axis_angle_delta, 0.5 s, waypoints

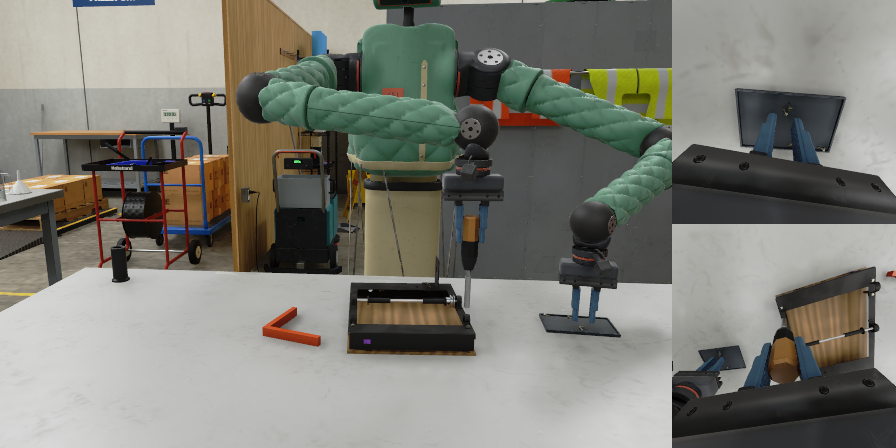R 811 117 226, 2 0 -100, 0 -100 0, 31. L 710 381 30, 1 0 -100, -24 -97 0, 22. Camera 1870 -38 475, -97 -10 -21, -10 99 0

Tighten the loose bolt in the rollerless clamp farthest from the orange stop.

right position: 3.0 0.2 -1.8; rotation: -0.14 0.99 -0.04 2.1; gripper: 2.1
left position: 0.1 0.0 -0.1
